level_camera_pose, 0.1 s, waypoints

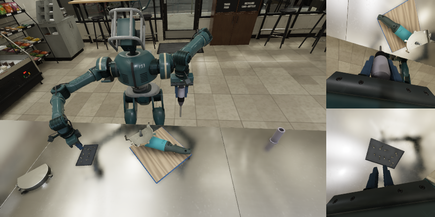R -524 742 529, 9 99 4, -57 2 82, 14. L 69 511 676, -1 100 0, -100 -1 2, 38. Base. Camera 1618, -4 67 74, 100 6 0
R369686382509599504443502582014 L517628419499600500400499502038 B500500500

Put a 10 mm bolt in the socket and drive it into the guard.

R370690380516598508449502586012 L517628419499600500400499501000
